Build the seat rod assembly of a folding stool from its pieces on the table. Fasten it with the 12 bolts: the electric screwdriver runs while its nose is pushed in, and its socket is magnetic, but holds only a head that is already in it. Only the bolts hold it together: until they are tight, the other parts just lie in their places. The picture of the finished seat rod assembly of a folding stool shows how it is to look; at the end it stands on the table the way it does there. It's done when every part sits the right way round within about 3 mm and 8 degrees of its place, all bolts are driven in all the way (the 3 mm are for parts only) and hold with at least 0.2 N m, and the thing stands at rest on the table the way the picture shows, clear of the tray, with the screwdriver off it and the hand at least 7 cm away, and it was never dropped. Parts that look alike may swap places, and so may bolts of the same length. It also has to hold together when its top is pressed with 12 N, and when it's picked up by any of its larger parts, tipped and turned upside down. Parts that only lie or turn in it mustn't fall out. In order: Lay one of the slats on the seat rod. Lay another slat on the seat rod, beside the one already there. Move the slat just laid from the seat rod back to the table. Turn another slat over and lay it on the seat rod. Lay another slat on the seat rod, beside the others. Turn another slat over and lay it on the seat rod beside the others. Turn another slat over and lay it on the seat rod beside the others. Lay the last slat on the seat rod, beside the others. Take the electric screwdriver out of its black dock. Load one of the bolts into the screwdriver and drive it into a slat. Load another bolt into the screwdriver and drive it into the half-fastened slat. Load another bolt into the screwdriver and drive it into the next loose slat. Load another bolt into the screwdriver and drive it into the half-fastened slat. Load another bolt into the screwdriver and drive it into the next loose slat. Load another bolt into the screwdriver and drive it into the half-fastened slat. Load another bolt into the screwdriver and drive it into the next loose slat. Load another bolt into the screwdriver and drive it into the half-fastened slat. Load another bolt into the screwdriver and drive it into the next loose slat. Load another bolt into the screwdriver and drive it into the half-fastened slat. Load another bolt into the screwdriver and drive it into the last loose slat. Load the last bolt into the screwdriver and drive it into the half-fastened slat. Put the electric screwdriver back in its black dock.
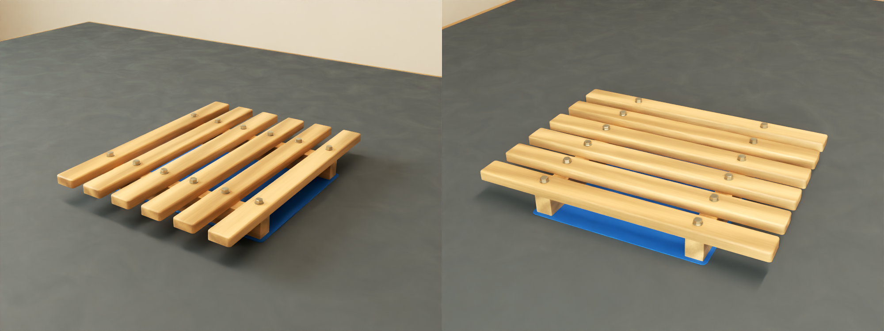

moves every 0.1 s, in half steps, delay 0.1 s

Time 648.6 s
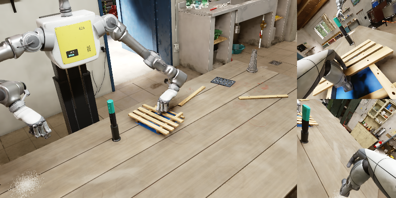C530 R373666475505600503589497454026t515521622i517579624m507547580r489543571e270605522 L507709569485598486564521574009t517467622i518432624m507452568r489453560e495667675

Lt501487496
L501500503t501487496
Lt501487496
Lt501487496
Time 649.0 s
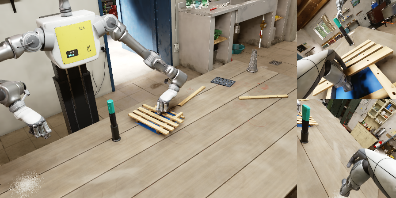C530 R373666475505600503589497454026t515521622i517579624m507547580r489543571e270605522 L507709569484598485565522573009t517467622i518432624m507452568r489453560e495667675

L499500502t501487496
Lt501487496
L501500503t501487496
Lt501487496
Lt501487496
Lt501487496
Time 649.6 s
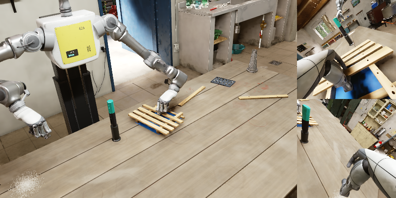C530 R373666475505600503589497454026t515521622i517579624m507547580r489543571e270605523 L507710569484598485565522573009t517467622i518432624m507452568r489453560e495667675

Lt501487496
Lt501487496
Lt501487496
Lt501487496
Lt501487496
Lt501487496
Lt501487496
Lt501487496
Lt501487496
Lt501487496
Lt501487496
Lt501487496
Lt501487496
Lt501487496
Lt501487496
Lt501487496
Lt501487496
Lt501487496
Lt501487496
Lt501487496
Lt501487496
Lt501487496
Lt501487496
Lt501487496
Lt501487496
Lt501487496
Lt501487496
Lt501487496
Lt501487496
Lt501487496
Lt501487496
Lt501487496
Lt501487496
Lt501487496
Lt501487496
Lt501487496
Lt501487496
Lt501487496
Lt501487496
Lt500487496
Lt500487496
Lt500487496
Lt500487496
Lt500487496
Lt500487495
Lt500487495
Lt500487496
Lt500487496
Lt500487496
Lt500487496
Lt500487496
Lt500487496
Lt500487496
Lt500487496
Lt500487496
Lt500487496
